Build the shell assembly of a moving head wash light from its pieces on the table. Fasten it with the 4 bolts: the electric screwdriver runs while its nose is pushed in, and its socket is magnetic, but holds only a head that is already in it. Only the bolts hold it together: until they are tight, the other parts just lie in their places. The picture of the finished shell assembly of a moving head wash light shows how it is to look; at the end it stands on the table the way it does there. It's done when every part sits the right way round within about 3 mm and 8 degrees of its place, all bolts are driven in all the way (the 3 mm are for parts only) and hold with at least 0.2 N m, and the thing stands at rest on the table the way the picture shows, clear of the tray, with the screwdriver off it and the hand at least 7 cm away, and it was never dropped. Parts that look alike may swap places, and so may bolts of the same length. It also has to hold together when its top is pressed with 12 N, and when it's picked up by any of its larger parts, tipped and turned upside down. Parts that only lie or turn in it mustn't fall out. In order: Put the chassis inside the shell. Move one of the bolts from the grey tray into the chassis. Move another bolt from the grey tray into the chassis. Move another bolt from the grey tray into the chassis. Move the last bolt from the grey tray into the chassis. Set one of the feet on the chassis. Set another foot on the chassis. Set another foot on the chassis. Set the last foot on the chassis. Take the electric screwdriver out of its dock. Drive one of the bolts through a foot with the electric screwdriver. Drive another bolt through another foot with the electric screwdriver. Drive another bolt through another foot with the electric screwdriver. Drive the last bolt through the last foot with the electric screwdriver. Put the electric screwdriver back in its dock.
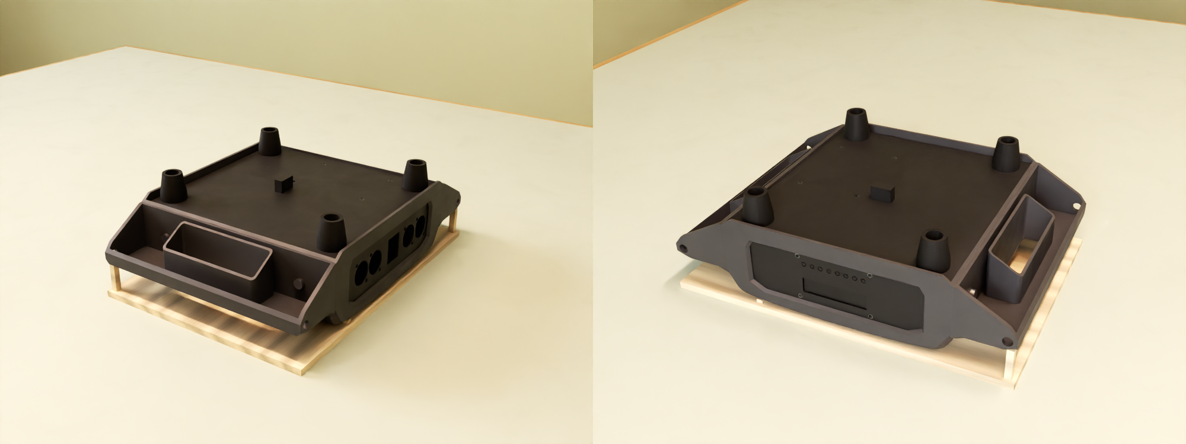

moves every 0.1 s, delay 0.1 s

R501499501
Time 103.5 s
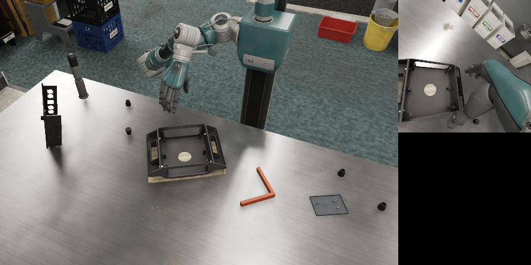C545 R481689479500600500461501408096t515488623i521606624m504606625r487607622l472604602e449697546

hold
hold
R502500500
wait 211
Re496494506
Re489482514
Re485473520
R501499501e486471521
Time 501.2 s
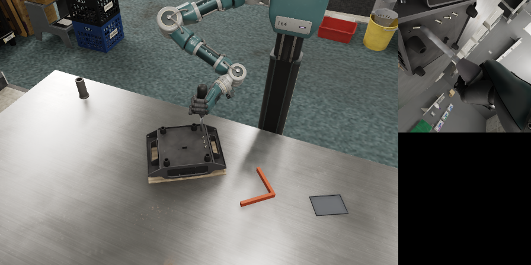C545 R486700484401513503501529404000t537564603i519534573m505533574r491529571l479527570e472652549

R503499503500514500500m500508477e509515491
R503499502500510500500e509522501
R505499500499507499500e511533511
R507499499499505499500e519550522
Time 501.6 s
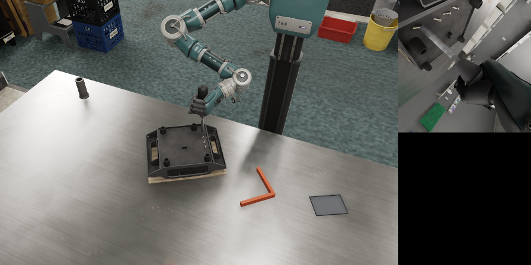C545 R487700486403513520484529406000t537564603i519534573m505533574r491529571l479527570e476658545

R502499503500507500500e525558531
R497499506500506501500e519539525
hold
R500497500500500501500
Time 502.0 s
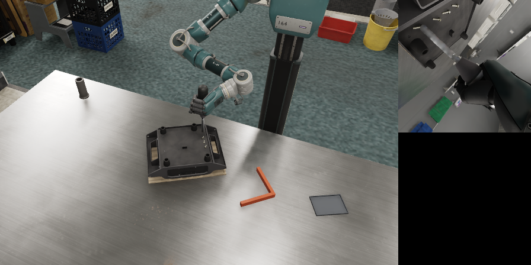C545 R487700487405513528477529407000t537564603i519534573m505533574r491529571l479527570e484678554

R501495499m501508477r499511475e501503503
R502493500
R502493501
R502494500
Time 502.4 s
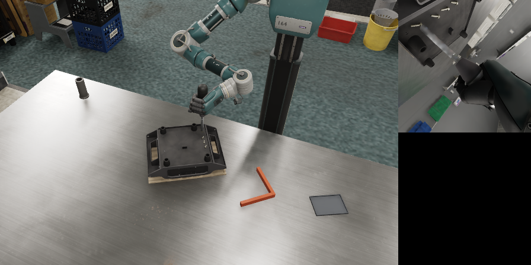C545 R487699487405512528476529407000t537564603i519534573m506533574r491529571l479527570e485679555

R502497500499500500500
hold
R501499501499500499500
Rm500508477
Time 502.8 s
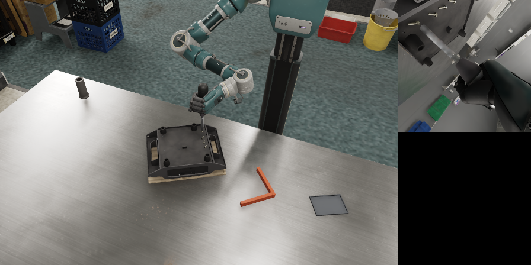C545 R487698487405512528476529407000t537564603i519534573m506533574r491529571l479527570e485679555

hold
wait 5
R502498500
R502495501
R502491502
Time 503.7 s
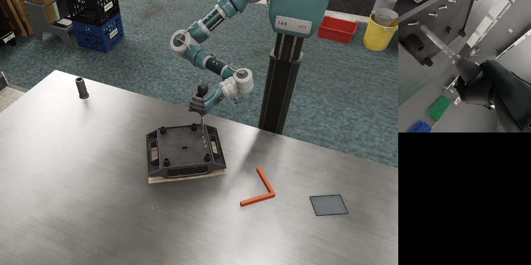C545 R487698487405513528476528407000t537564603i519534573m506533574r491529571l479527570e485679555

R501486501500499499500
R500483498501498498500
R498486494502494495500
R496493490503490492500
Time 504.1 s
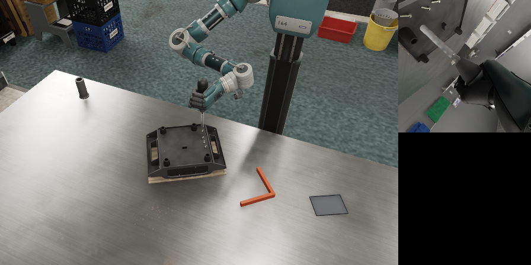C545 R487693486404514526479530407000t537564603i519534573m506533574r491529571l479527570e483677555

R493500488504487490500
R492504487505486490500
R493506486506485489500
R495506485506485489500
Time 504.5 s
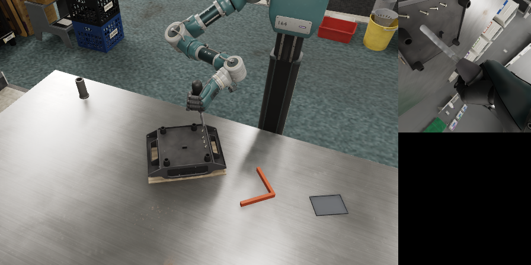C545 R483694480404525510500538408000t537564603i519534573m506533574r491529571l479527570e479673559

R496506485505485489500m499508477
R496506485505485488500
R496506485505485488500
R495506484505485489500
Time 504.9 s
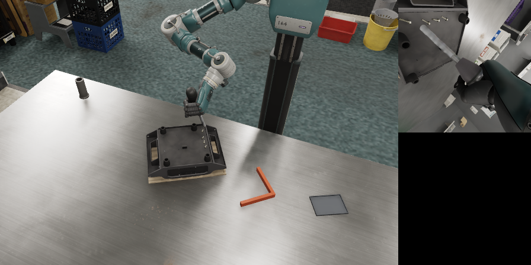C545 R481698473408539493526544414000t537564602i519534573m505533574r491528571l479527570e475667564

R497506485506485489500
R498506486506485488500m500508477e492484505
R500506487505485488500
R501508487505485488500
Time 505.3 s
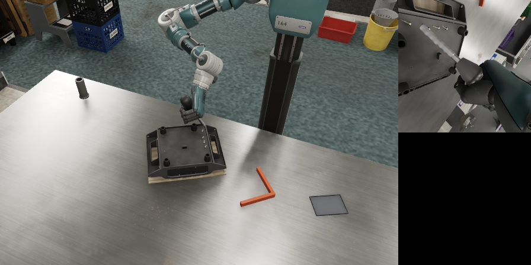C545 R480701466418553478549545426000t537564602i519534573m505533574r491528571l479527570e472662566

R502508486505485489500
R503509485506485489500
R505509486506485489500
R507509487506485489500
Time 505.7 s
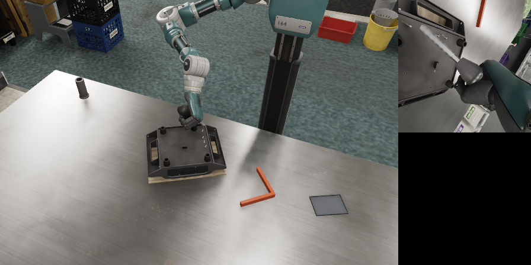C545 R481706459433567468570542442000t537564602i519534573m505533574r491528571l479527570e471659564

R507509488505485489500
R508509487506485489500
R509508488506486489500m501508477
R511508489506486489500
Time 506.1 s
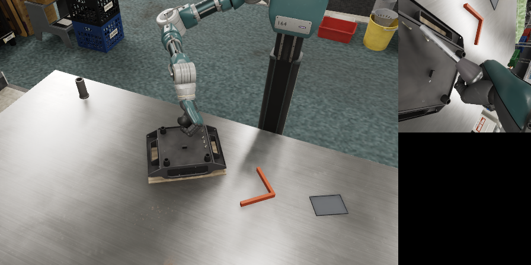C545 R484711454452579462586535462000t537564602i519534573m505533574r491528571l479527569e472659559

R511508491506485489500
R512509491506485489500
R513509491506485489500
R513510491506486490500m500508477
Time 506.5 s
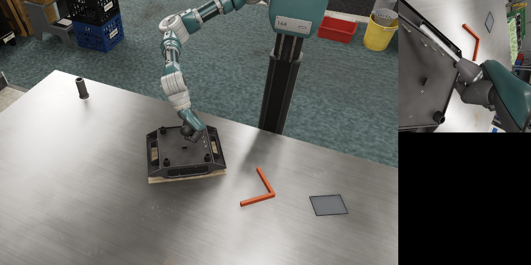C545 R489716449473588461596523484000t537564602i519534573m506533573r491528571l479527569e475661551

R512513491505487491500
R510517492504489492500
R507517496503493495500
R504513499
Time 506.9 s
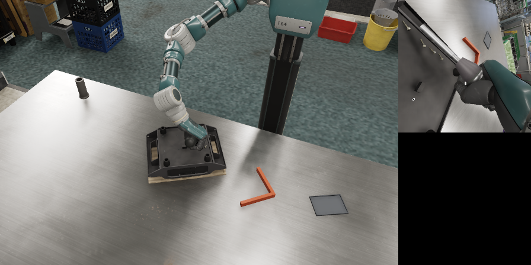C545 R494723445491593463599511502000t537564602i519534573m505533573r491528571l479527569e481664540

R502506502
R501501502
hold
Rl498513475
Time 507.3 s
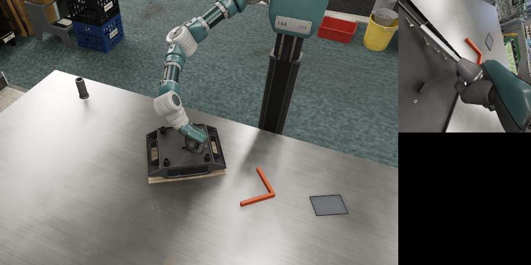C545 R494726445492593464599510503000t537564602i519534573m505533573r491528571l479527569e483666538

hold
hold
Rl499513475
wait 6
Rr499512476
hold
hold
hold
Rr499512477
hold
hold
Rr498512477
hold
hold
hold
Rl498513475
hold
hold
Rr499512478
hold
hold
Rr498512478
hold
hold
Rl499513475
R501501501501499500500
R500504501
R499506502
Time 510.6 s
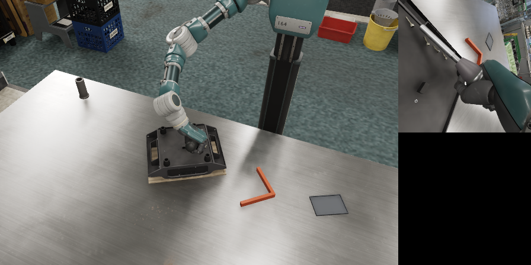C545 R494726446492593464599510504000t537564602i519534573m505533574r491527570l479527570e483666538

R500506503
R501505504r498512479
R502503503
R502501503
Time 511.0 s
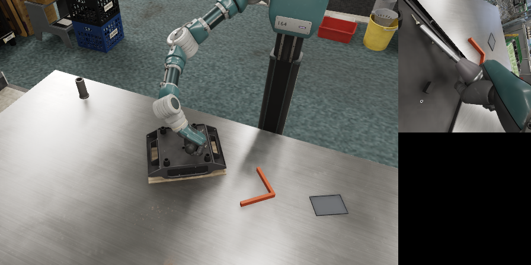C545 R494730446492593465599510504000t537564602i519534573m505533574r491527570l479527570e484667538

R502500503r499512479
R502500503
hold
R502498505
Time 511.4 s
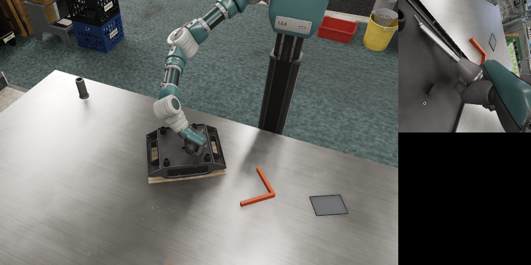C545 R494731447492593464599510504000t537564602i519534573m505533574r492528571l479527570e483668538

R502497508e495497506
R502498510
R503498510499500500500
R504499510r498512479
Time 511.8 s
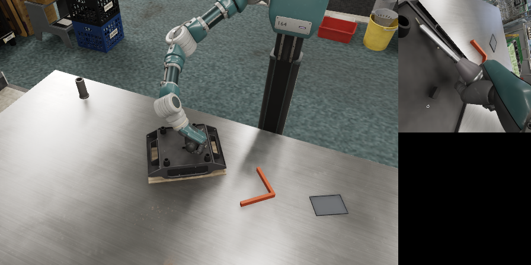C545 R494730449492593464599510504000t537564602i519534573m505533574r492528571l479527570e482667541

R504498509
R504498508
R504498509l498513475
R504499508
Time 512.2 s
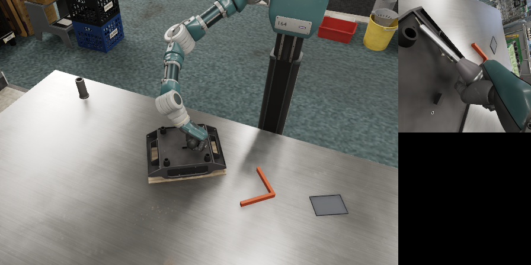C545 R495730453492593464599510504000t537564602i519534573m505533574r491528571l479527570e480667545

hold
R500499502501501502500
R499499502501503506500
R497498503502506511500
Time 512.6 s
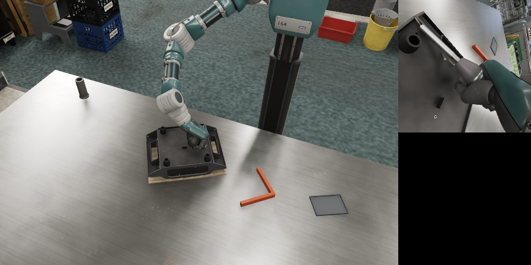C545 R496731455491593465599511504000t537564602i519534573m505533574r491528571l479527570e479667547

R496497503503508514500
R495497504503509516500
R495496504503509517500
R495496504504510518500l499513475
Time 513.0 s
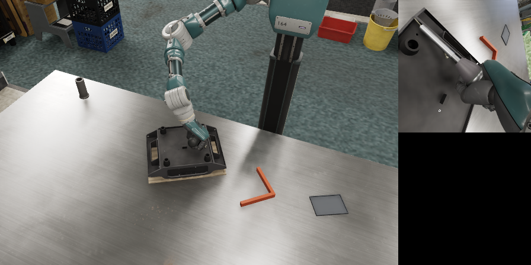C545 R493730456471591470596529495000t537564602i519534573m505533574r491528571l479527570e478665547

R495496505504510518500
R496495505504510517500
R496495505504510517500
R497495506504509517500
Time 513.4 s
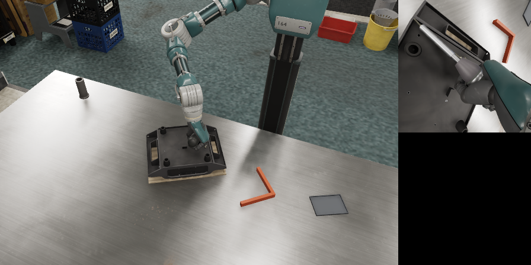C545 R489729457446582481584552484000t537564602i519534573m505533574r491527570l479527570e477662545

R497495507504509517500
R497494506505510517500
R498494506505510517500r499513480
R499494506505509517500e509498482
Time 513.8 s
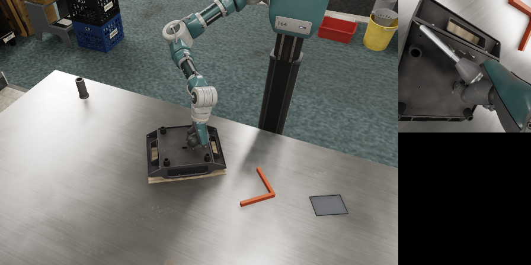C545 R486727459426567494566571477000t537564602i519534573m505533574r491527570l479527570e479662540

R499494505504509517500
R498494505504509518500
R499494505504509517500
R499493505505509517500i501509480
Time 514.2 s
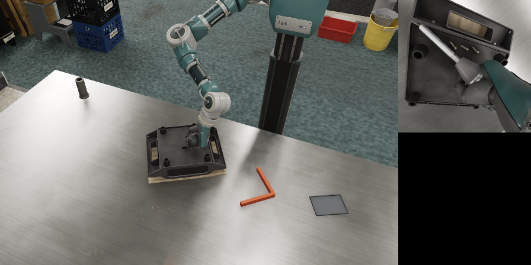C545 R484724462412547509543586473000t537564602i519534573m505533574r492527570l479527570e483662533

R499493505504509517500
R500494504503507514500
R500495504502504509500
R500496502
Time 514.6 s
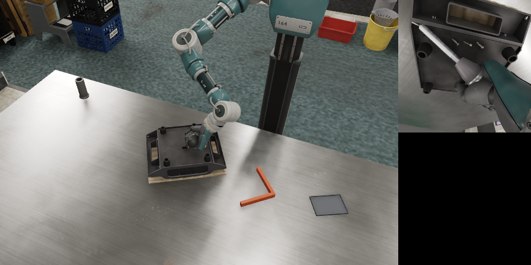C545 R483721464406525523519595475000t537564602i519534573m505533574r492527570l479527570e489663526

R500496500500500502500
R502496496r498512480
R503496493
R503496494499500499500
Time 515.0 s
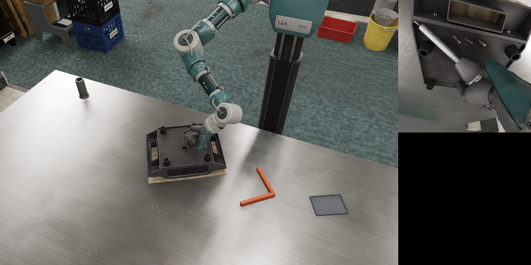C545 R482719464405520524514596476000t537564602i519534573m505533574r492527570l479527570e490663525

hold
hold
R501498501499500499500
hold
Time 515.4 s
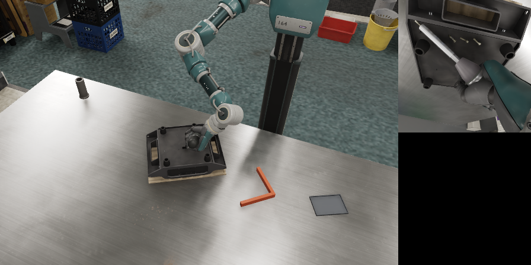C545 R482719462405521524515596475000t537564602i519534573m505533574r491527570l479527570e491663524

Rr498513481
Rl498513475
hold
hold
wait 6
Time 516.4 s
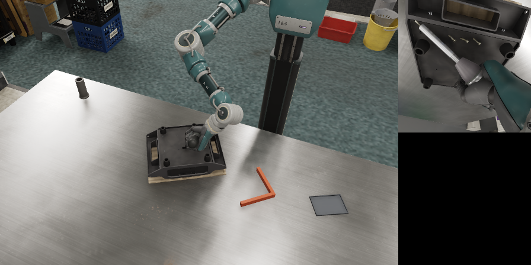C545 R482719462405521524515596475000t537564602i519534573m505533574r491528570l479527570e491662524

hold
hold
hold
Rt498509494
Rl499513475
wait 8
Rt497509494
hold
hold
Rt497509495
hold
hold
hold
Ri502508479
Rr499513481
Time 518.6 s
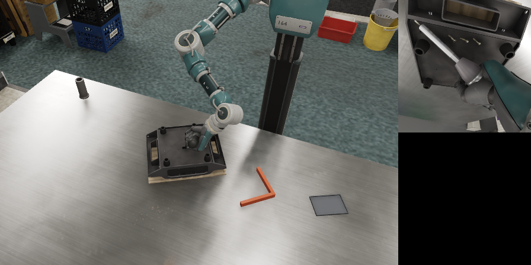C545 R482719462405521524515596475000t537564603i520534573m505533574r491528570l479527570e491662524

hold
R501496499
R501493498
R501487497
R502481497499500499500
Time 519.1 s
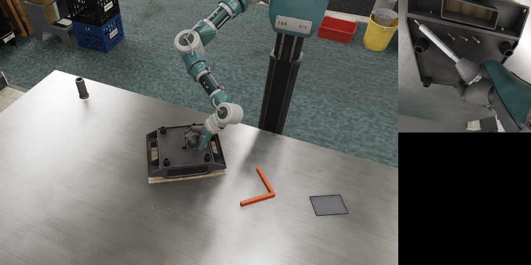C545 R482717461405521524515596475000t537564603i520534573m505533574r492528571l479527570e491662523

R503476496495500500500
R506475494490499501500i501508480l498513475
R509476492486499502500
R511478491483499503500
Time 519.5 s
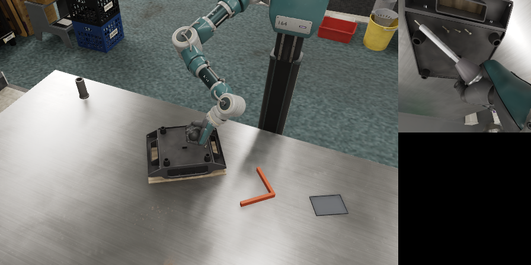C545 R484708459405522521514593466000t537564603i520534573m505533574r492528571l479527570e488659524

R511481492482499503500r498512481e494494503
R510483492481499503500
R511484492481499503500
R512485492481499503500
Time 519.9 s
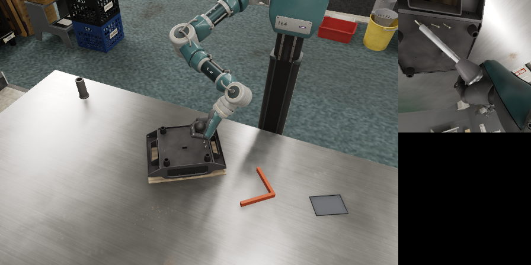C545 R487701455404523514511581443000t537564603i519534573m505533574r491528571l479527570e486657525

R512486493482499503500
R511488494482499504500
R511489495482499504500t497510494
R512489495481498503500
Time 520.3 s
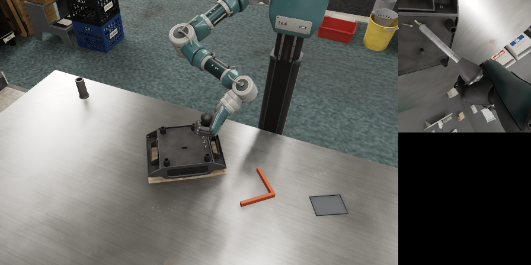C545 R492696451402520507508564423000t537564603i519534573m505533574r491528571l479527570e485658527

R512490495481498503500
R511491495482499503500
R511492495483499503500
R511492496484499503500
